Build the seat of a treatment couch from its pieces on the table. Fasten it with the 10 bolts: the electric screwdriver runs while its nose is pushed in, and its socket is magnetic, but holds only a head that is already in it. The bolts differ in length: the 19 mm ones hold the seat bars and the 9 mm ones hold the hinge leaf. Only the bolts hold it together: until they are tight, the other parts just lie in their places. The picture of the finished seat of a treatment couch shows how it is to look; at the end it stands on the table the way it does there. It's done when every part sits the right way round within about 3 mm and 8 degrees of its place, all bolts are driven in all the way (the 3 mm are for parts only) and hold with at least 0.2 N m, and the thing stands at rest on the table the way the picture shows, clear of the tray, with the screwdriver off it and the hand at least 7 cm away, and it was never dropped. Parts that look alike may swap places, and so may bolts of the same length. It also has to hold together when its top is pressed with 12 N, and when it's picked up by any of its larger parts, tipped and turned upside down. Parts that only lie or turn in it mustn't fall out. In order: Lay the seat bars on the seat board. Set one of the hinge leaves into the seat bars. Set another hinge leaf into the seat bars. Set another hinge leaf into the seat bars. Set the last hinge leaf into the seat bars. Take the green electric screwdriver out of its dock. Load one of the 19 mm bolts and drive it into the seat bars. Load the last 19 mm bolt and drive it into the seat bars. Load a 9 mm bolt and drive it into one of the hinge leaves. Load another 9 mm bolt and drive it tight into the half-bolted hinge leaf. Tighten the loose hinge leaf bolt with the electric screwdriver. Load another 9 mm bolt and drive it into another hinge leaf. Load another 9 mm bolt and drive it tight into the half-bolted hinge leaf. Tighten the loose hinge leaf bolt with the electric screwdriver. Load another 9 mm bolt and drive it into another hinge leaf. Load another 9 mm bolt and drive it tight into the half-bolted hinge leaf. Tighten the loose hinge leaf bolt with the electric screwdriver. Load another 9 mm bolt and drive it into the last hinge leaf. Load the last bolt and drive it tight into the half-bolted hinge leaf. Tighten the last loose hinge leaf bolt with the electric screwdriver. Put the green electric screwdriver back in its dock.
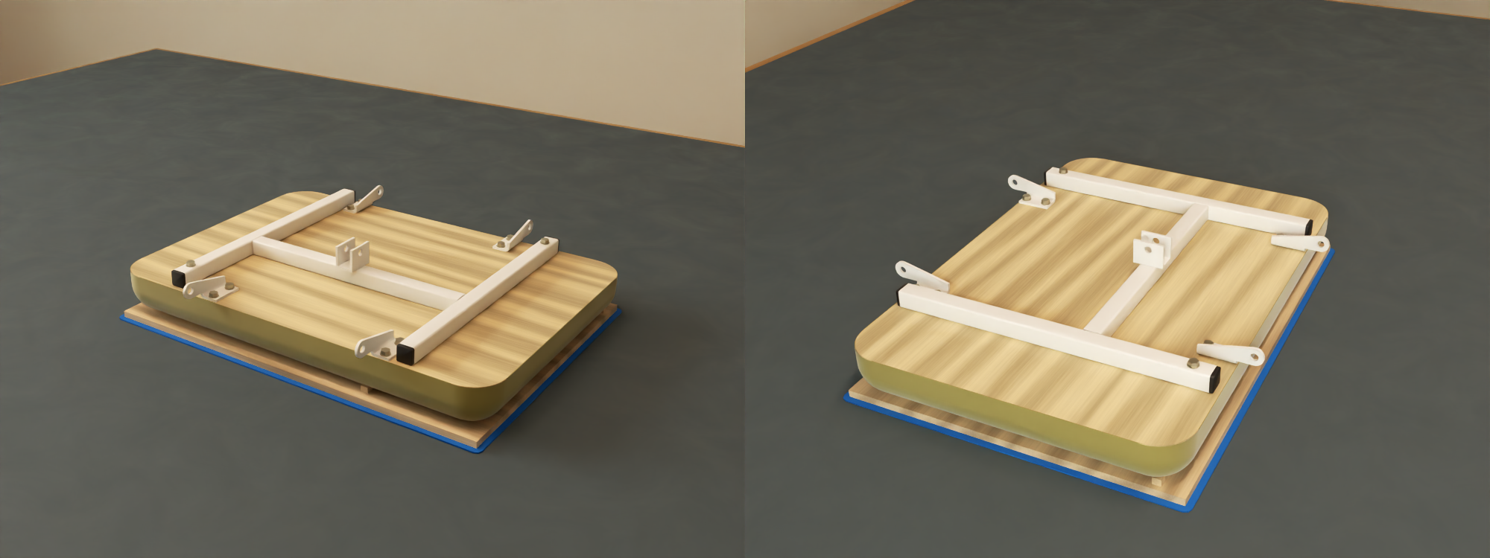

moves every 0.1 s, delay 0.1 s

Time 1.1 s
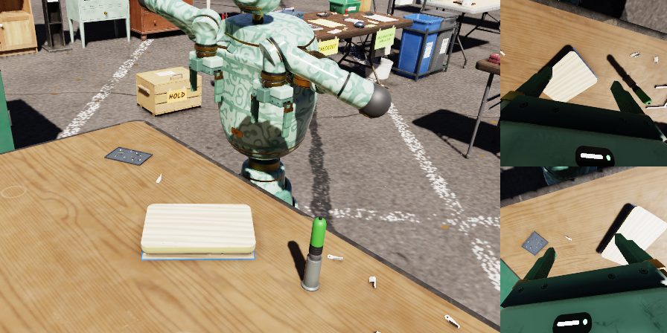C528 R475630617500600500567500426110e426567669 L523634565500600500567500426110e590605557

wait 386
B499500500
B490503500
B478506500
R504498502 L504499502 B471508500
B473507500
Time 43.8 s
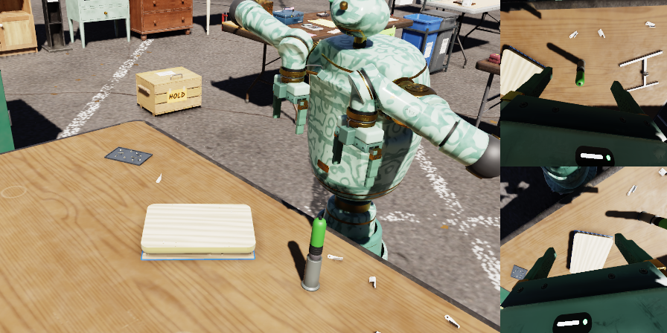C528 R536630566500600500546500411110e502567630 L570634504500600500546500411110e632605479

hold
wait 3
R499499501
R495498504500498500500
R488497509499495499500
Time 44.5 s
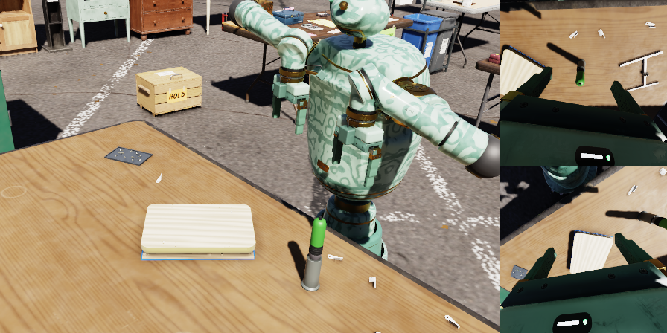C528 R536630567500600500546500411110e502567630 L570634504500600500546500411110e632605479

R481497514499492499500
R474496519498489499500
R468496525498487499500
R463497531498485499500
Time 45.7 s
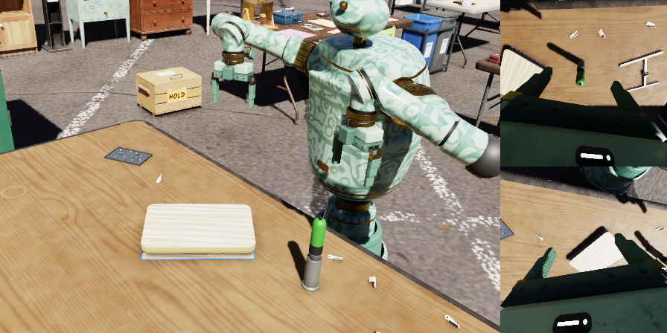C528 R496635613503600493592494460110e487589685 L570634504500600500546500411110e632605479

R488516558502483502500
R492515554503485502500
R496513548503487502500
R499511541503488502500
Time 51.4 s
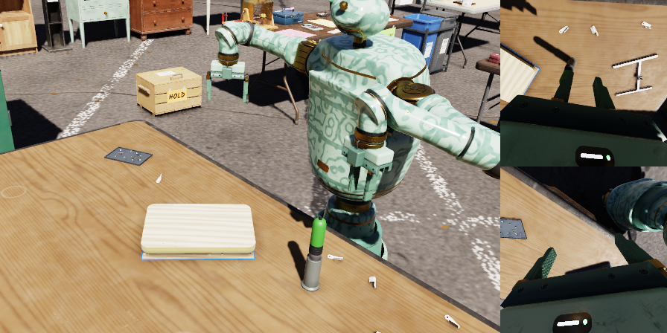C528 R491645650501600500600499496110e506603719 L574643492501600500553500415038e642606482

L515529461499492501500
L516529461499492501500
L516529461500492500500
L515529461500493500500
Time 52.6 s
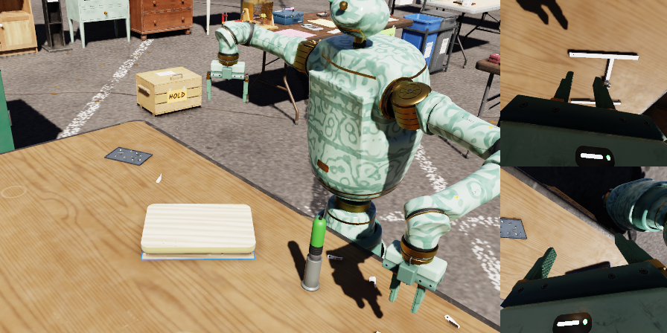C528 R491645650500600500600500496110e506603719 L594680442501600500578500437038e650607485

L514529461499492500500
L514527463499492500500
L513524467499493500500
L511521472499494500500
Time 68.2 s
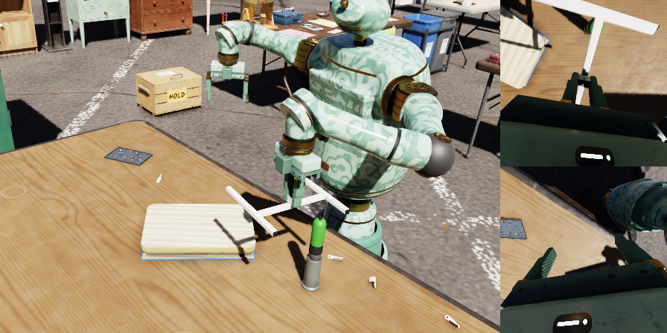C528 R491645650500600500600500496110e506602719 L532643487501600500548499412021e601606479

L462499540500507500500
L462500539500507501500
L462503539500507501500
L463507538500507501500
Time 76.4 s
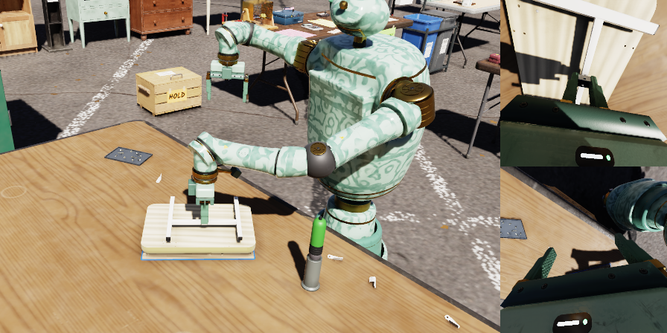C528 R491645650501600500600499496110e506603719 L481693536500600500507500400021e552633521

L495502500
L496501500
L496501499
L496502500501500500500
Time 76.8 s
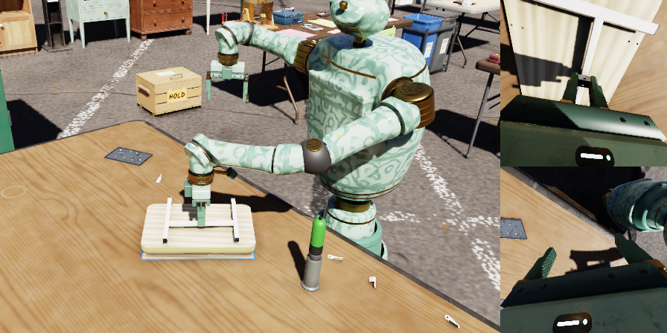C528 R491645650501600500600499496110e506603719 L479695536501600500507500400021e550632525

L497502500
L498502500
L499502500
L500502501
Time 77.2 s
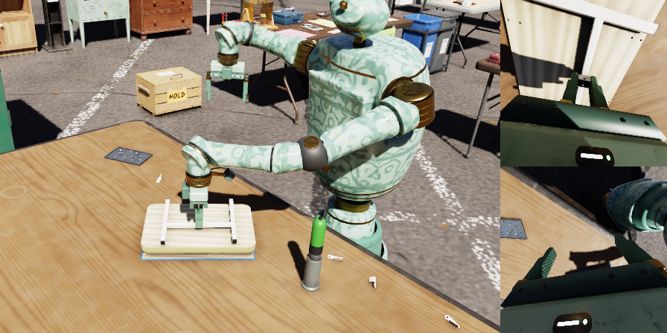C528 R491645650501600500600499496110e506603719 L478696536502600501507500400021e548632528

L501502500
L501501500
L501501500
L500501500
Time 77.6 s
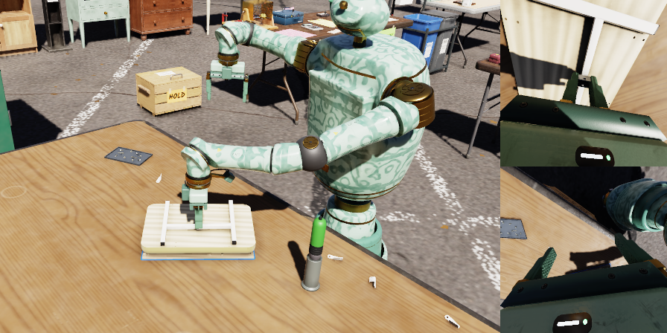C528 R491645650501600500600499496110e506603719 L478697536501600501507500400021e548633528

hold
L500499500500500500500
hold
hold
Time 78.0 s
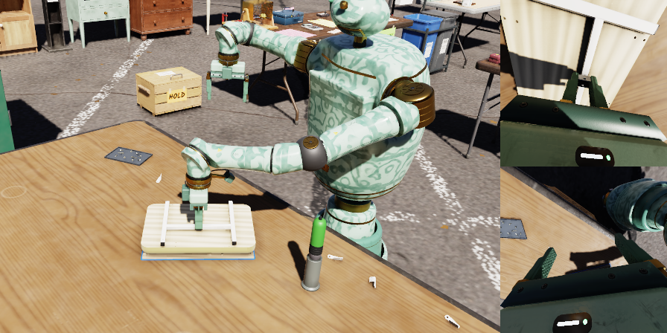C528 R491645650500600500600500496110e506603719 L478697536501600500507500400021e548633528

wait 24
L501499500
hold
hold
hold
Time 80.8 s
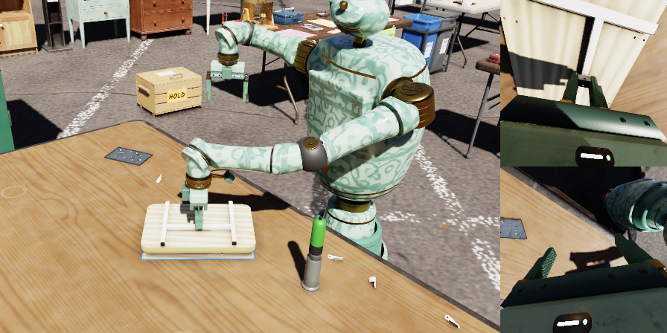C528 R491645650501600500600499496110e506603719 L478697536501600500507500400021e549633528

hold
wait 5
L500499500500500500508
hold
hold
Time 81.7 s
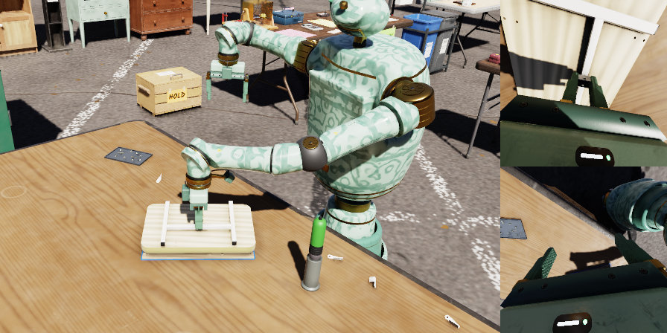C528 R491645650501600500600499496110e506603719 L478698536501600500507500400021e548633528

L501499500
hold
L502499500
hold
hold
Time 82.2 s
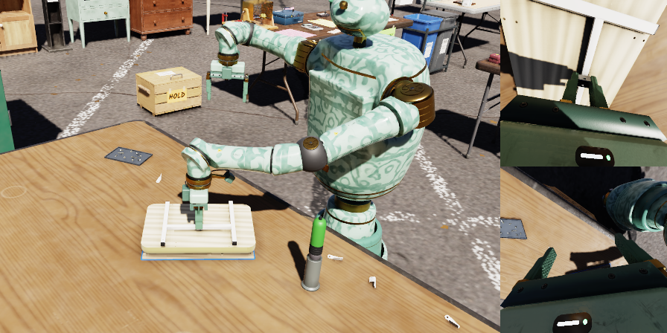C528 R491645650501600500600499496110e506603719 L478698536501600500507500400021e549633528

hold
L501499500
hold
L501499499
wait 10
L500498501
hold
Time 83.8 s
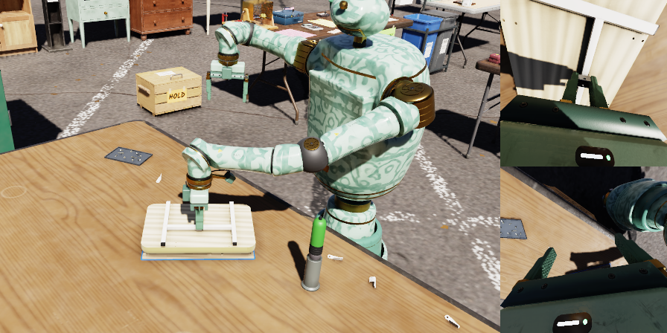C528 R491645650501600500600499496110e506603719 L478698536501600500507500400021e549633527

hold
L501499500
hold
hold
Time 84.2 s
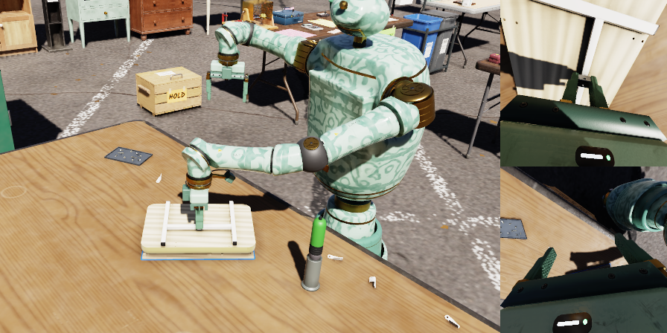C528 R491645650501600500600499496110e506603719 L478697536501600500507500400021e549633527

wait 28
L500499501
hold
L500499501
hold
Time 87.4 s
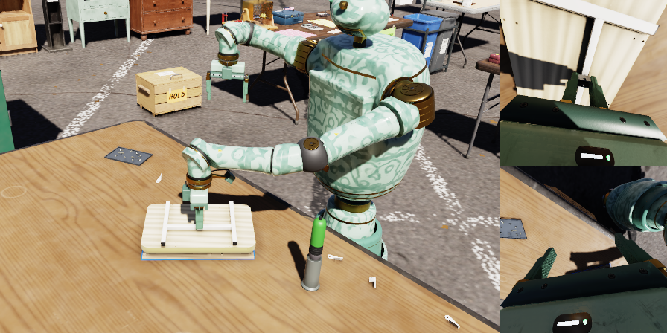C528 R491645650501600500600499496110e506603719 L478698536501600500507500400021e549633528

L500499500
hold
L500499501
L500499501
L500499500
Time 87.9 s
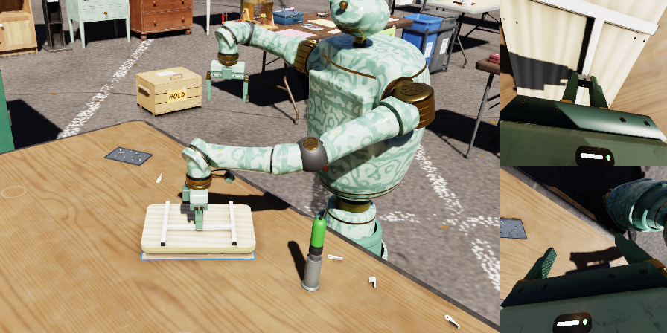C528 R491645650501600500600499496110e506603719 L478698536501600500507500400021e549633528

L500499500
hold
L500499500
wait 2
L501499500
hold
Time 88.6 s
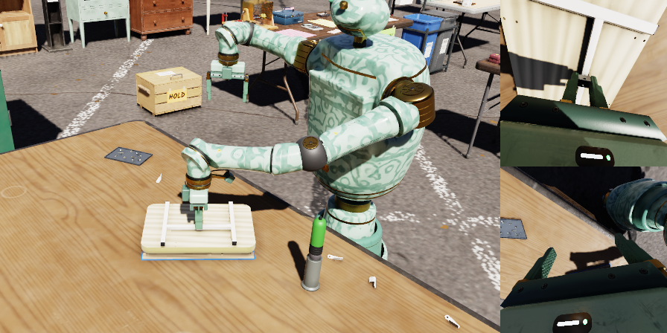C528 R491645650501600500600499496110e506603719 L478698536501600500507500400021e548633528

hold
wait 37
L501499500
hold
L501500500
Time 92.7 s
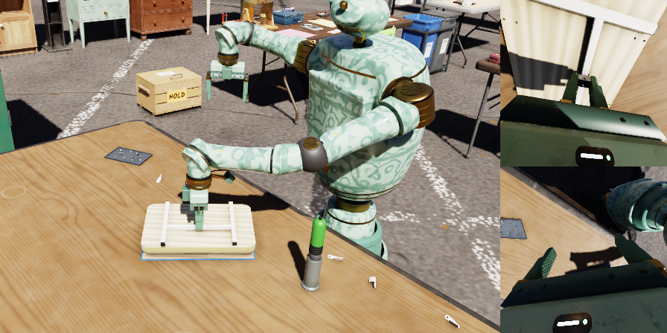C528 R491645650501600500600499496110e506603719 L478698536501600500507500400021e549633528

hold
L501499500
L501499499
hold
L501499500
hold
L501498501
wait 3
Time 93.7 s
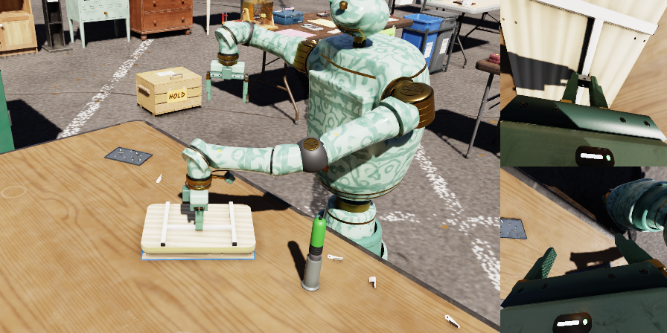C528 R491645650501600500600499496110e506603719 L478698536501600500507500400021e549633528

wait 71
R501499500500500500460 L501499500501500500517
R497504498500500500460
R490511494500499500460
R481520489500499500460 L500494501
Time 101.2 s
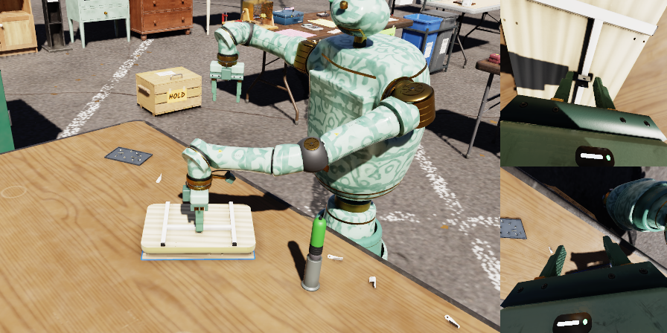C528 R490646649501600500600499496056e506603719 L478698536501600501507501400038e549633528

R474528484500499500471 L500485501
R470533482500499501500 L505477498499501500500
R469535482500498501500 L513474494499503500500
R468536481 L523471489500506500500
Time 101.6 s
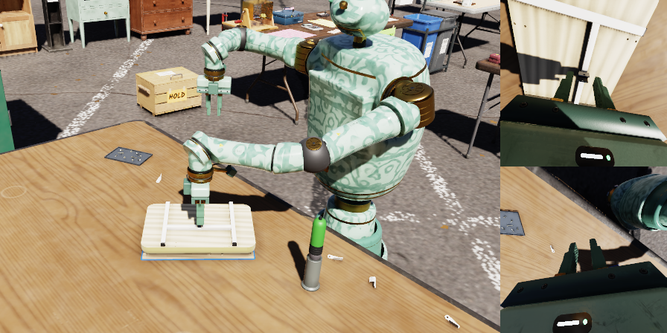C528 R479659643501600501600499497024e500606712 L479691536501600500506500400038e550632525

R467536481499498501500 L532469485501508499500
R467536482 L539470482500509499500
R467535482499498501500 L543474481500510499500
R467535482 L546477480501510499500
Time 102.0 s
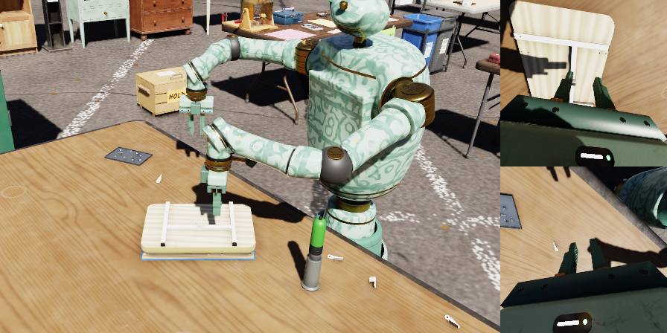C528 R465674635502600500600498500024e493613702 L493679530500600499494499400038e559630508

R466535481500498502500 L546479479501510499500
R466535481500498502500 L546480479500510499500
R467535481 L546480480500510499500
R469533483499499501500 L546480480500510499500
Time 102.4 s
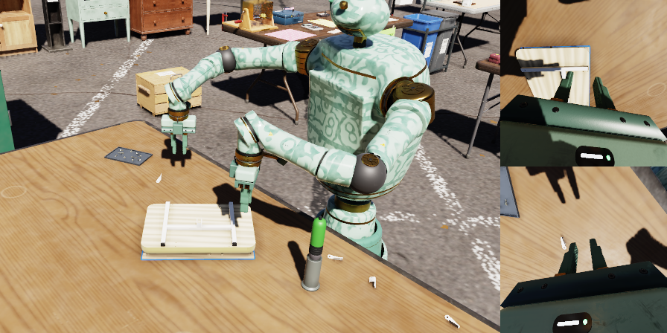C528 R451689627501600501600499503024e488621689 L512670521500600499480499402038e575626493

R472529485499498501500 L546480480500510498500
R477523488 L546481480500510498500
R483517490 L547480479501510499500
R490510494 L547480479501510499500
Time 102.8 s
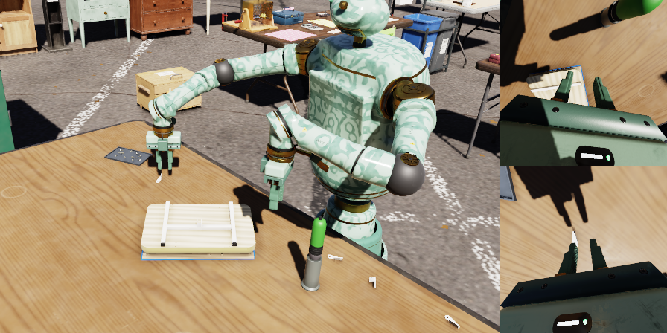C528 R440700621502600500600498505024e486628675 L530662513500600499466499406038e592621483

L547479479500510499500
L546480480500509499500
R500499500500500501500 L543481481500509499500
L538484484500508499500
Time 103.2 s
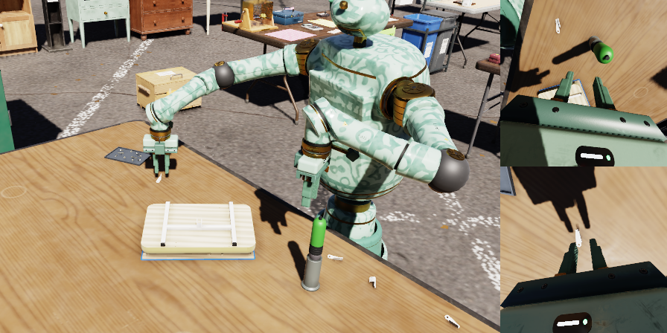C528 R439702620501600500600499505024e486630671 L550654505500600499454499411038e613615478

L531487487500507499500
L520491492
hold
L502499500
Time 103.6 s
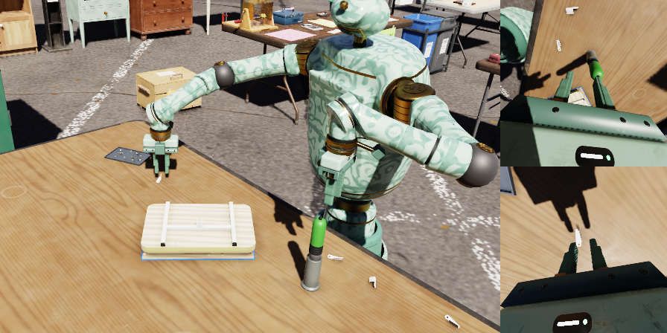C528 R439702620500600500600500505024e486630671 L560649500500600499447499415038e627611478

hold
L501500500500501500500
hold
L500500500500500500500
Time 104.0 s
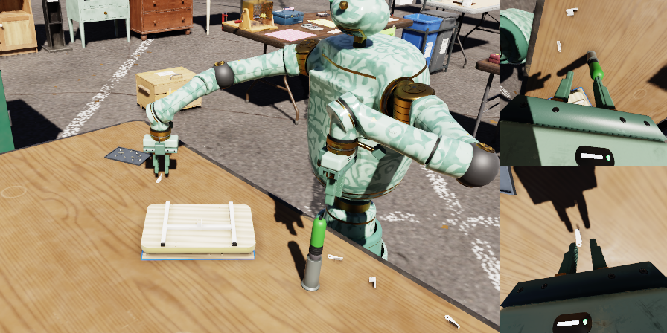C528 R439702620500600500600500505024e486630671 L560650500500600499446499416038e627610478

hold
hold
L501499500
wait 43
R500502504
R500507509500499500500
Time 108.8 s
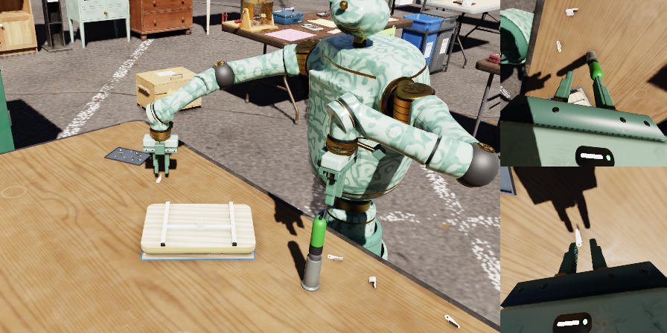C528 R438702620500600500600500505024e486630671 L560650500500600499446500416038e627610478

R500511511
R500513508
R502511503
R505506501
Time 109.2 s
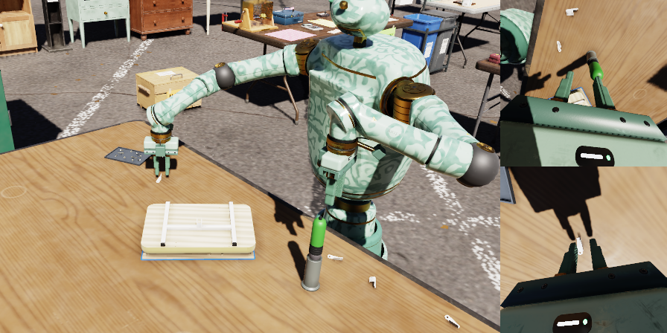C528 R438706623500600500600500506024e487631673 L560649500500600499446499416038e627610478

R508502501
R509500501e500496506
R509500500
R508498500
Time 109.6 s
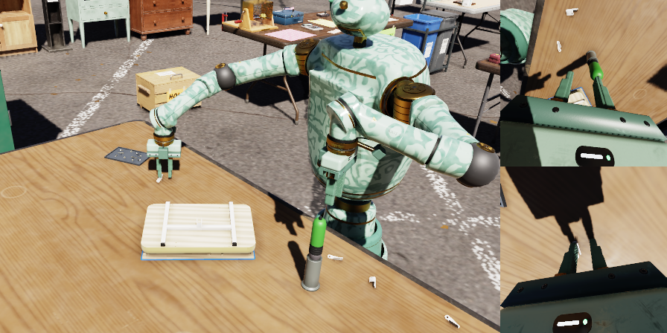C528 R441708624500600500600500506024e487632675 L560649500500600499446499416038e627610478

R506495501
R503488499
R497487494500500500490
R489491487
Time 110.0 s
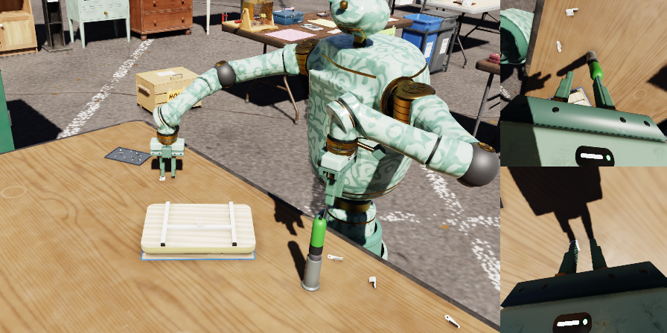C528 R443706623500600500600500506024e487630677 L560650500501600499446500416038e627610478

R486496484
R488498485
R492499490
R496499495
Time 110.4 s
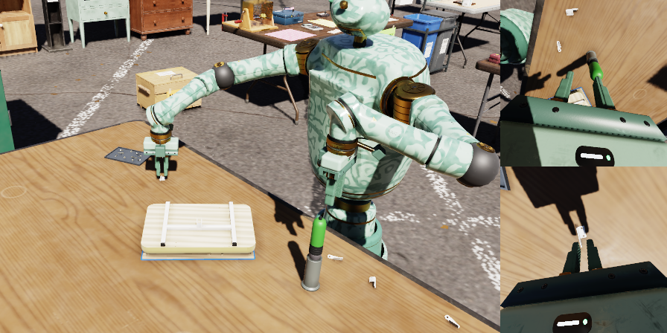C528 R439704618501600500600499506014e486630669 L560650500501600499446500416038e627610478

hold
hold
hold
hold
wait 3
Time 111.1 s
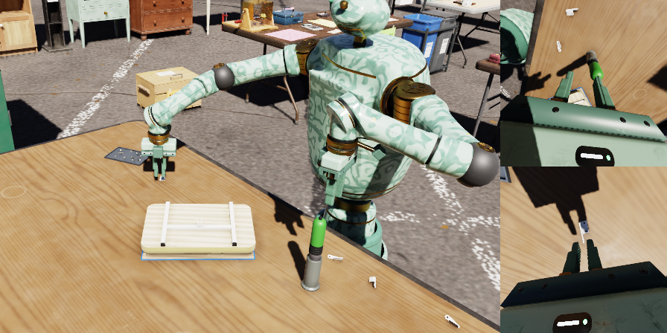C528 R437704616500600500600500506014e486630667 L560650500500600499446500416038e627610478

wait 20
R501500500
R501505501500501500500
R501511501500502500500
R500512500
R500510500
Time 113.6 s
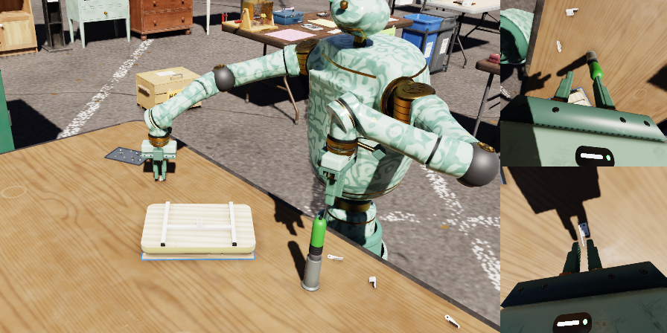C528 R438707617500600500600500504014e486631666 L560649500500600499446499416038e627610478

hold
R501501500
hold
R500500500500500500486
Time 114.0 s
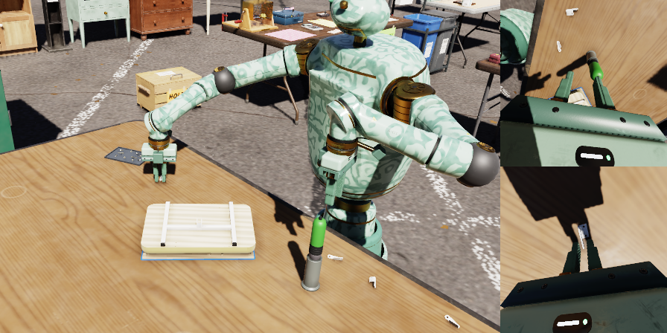C528 R438709616500600500600500504014e486632665 L560649500500600499446499416038e627610478

hold
hold
hold
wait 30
R501496500500501500500
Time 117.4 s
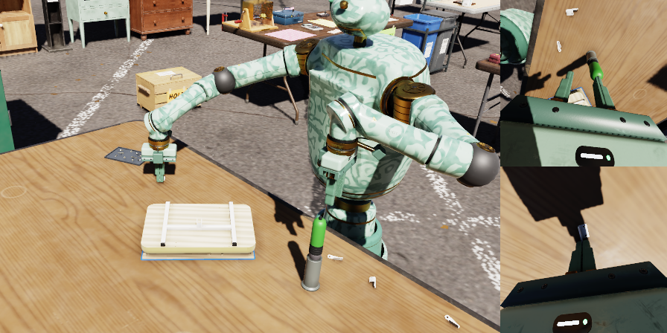C528 R438709616500600500600500504001e487633665 L560650500500600499446500416038e627610478

R501487500500503500500
R501477498500510500500
R503472494500525500500
R506472490500539500500
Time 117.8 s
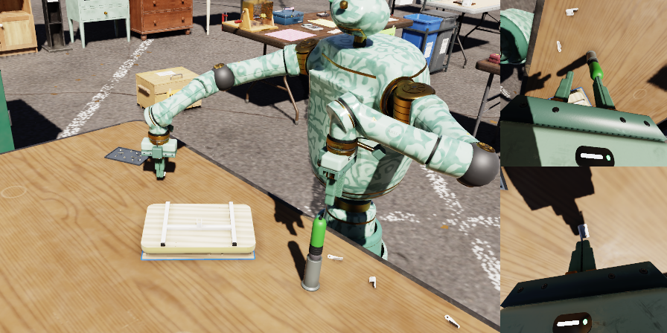C528 R438702616500600500600500493001e486630667 L560649500501600499446500416038e627610478

R507475487500545500500e495482498
R508480484501547500500
R510487479501548500500
R512493475500548500500
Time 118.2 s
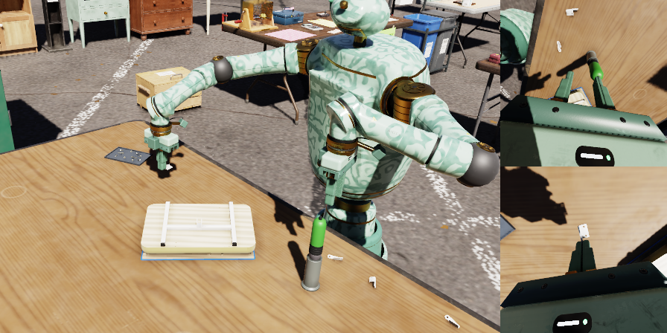C528 R441693610500600501575501434001e484623666 L560649500501600499446500416038e627610478

R512496473500547501500
R513499472500547501500
R514500472500547500500
R514499471500548500500
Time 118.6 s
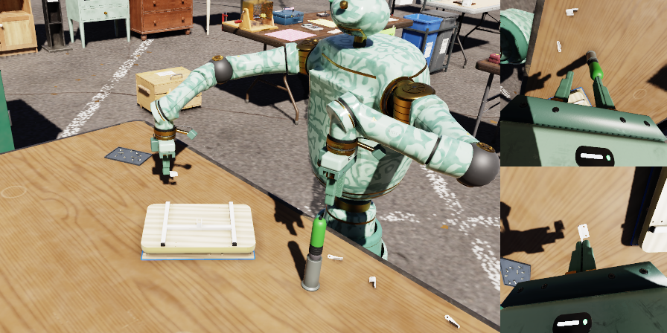C528 R446692598499600502516502401001e484621658 L560650500501600499446499416038e627610478

R514500471501548501500
R514500471500548501500e503492474
R513500472500547502500
R513499473500547502500
